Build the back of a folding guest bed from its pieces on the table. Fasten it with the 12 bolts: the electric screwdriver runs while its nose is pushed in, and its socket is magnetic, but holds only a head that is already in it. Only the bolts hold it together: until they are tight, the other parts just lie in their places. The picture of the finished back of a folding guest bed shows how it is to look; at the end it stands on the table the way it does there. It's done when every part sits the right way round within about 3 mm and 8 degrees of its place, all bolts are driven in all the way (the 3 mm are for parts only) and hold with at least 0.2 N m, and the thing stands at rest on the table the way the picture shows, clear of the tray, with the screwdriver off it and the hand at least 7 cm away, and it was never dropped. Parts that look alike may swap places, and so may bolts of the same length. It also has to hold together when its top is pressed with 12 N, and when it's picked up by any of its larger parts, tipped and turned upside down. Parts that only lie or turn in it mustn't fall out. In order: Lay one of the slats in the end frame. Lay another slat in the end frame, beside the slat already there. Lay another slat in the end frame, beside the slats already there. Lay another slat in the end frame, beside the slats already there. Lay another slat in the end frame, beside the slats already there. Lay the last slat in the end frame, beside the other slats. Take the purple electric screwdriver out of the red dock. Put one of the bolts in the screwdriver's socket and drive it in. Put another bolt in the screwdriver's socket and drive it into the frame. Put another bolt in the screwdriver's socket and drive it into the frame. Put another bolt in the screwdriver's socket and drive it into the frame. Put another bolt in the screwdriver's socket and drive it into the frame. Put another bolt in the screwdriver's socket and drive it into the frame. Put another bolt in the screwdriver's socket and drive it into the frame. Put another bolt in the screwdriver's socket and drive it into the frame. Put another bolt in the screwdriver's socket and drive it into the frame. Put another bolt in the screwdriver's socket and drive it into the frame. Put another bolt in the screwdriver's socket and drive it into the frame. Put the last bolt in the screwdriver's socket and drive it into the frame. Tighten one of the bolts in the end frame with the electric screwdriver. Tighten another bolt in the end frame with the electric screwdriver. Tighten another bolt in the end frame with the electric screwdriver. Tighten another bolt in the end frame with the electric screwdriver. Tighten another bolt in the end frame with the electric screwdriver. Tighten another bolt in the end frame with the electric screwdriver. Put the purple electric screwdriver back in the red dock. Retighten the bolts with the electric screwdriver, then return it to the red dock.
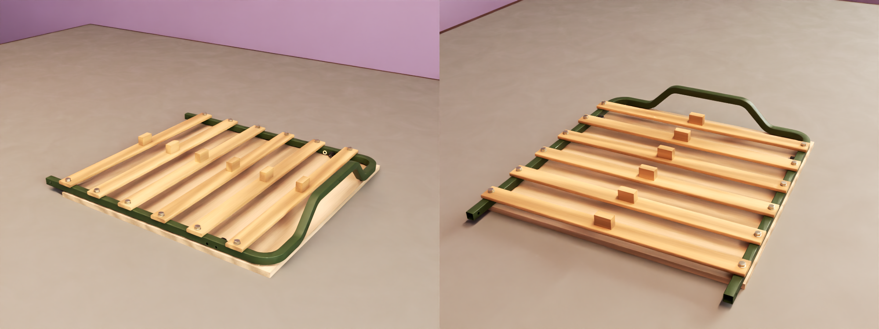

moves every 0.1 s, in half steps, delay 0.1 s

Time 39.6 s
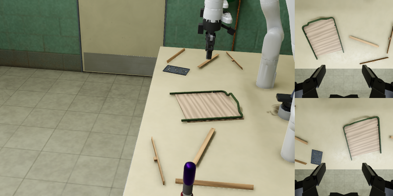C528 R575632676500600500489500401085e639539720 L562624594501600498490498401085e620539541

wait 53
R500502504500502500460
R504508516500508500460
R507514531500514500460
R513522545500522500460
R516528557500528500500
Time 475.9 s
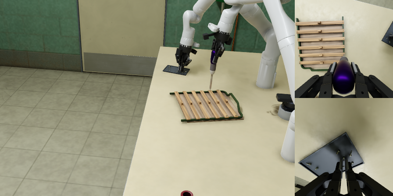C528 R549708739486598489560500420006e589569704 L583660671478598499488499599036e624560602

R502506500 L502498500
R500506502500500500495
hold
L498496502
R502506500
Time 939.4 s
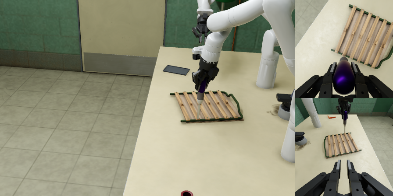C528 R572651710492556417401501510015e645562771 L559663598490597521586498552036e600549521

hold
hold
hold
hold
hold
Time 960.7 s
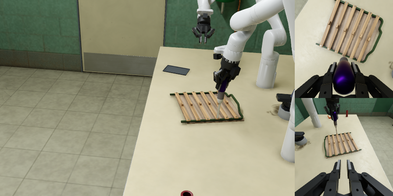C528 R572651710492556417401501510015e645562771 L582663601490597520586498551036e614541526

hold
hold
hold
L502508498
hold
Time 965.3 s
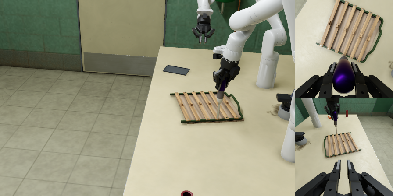C528 R572651710492556417401501510015e645562771 L582663601491598520586497551037e614542525

L455504473519500474500
L450508467521498470500
L452512469519498470500e412588409
L455514473519498470500
L461516474519500474500
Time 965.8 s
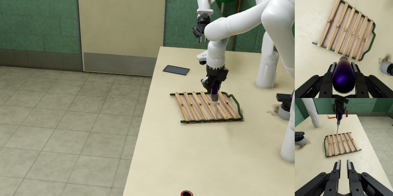C528 R573651710492556417401501510015e645562771 L572664595512594532582473550037e593558505

L476510484514500482500
L489504493507498491500
L496494498
L496486496
L491476493
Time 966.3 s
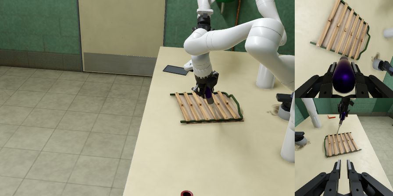C528 R572651710492556417401501510015e645562771 L565667590528586542576453546037e583572495

L489468493
L498458500500500502500
L515458508497500506500
L538468518491500513500
L559482526486500522500
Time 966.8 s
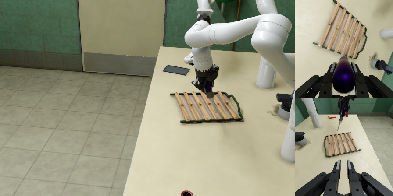C528 R572651710492556417401501510015e645562771 L565658590525587542577455546037e588567495

L574492530483500528500
L580494534483500530500
L580492534483500530500e610422583
L576492532483500528500
L561502526486500524500
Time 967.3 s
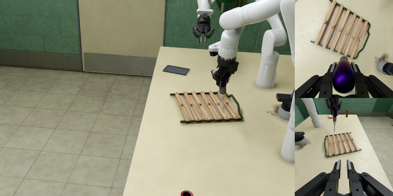C528 R572651710492556417401501510015e645562771 L584656598503596528584482551037e613545513

L544512517490500517500
L523518510495502509500
L509520505
L502512502500500500500
L500502502
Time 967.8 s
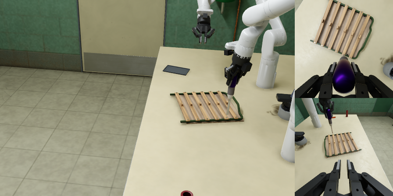C528 R572651710492556417401501510015e645562771 L594659603490597520586498551037e626538527

hold
hold
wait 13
L498500498
L495504494
L495506494
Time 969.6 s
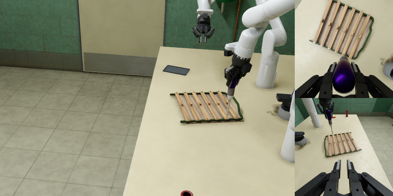C528 R572651710492556417401501510015e645562771 L594660603490597520586498552037e626538527

L498504496
L500504500
L500504500
hold
L500500500
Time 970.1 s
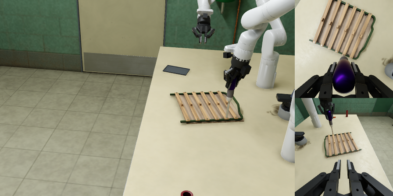C528 R572651710492556417401501510015e645562771 L593662602490597520586498552037e624538527

L502500500
L502500500
L502500500
L500504498
L500506498
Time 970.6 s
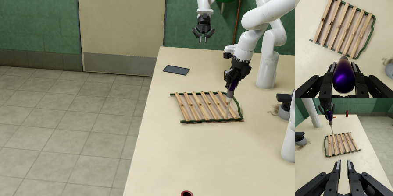C528 R572651710492556417401501510015e645562771 L593662602490597520586498552037e625538527

L502508498
L504510498
L502512498
L502512496
L502510496
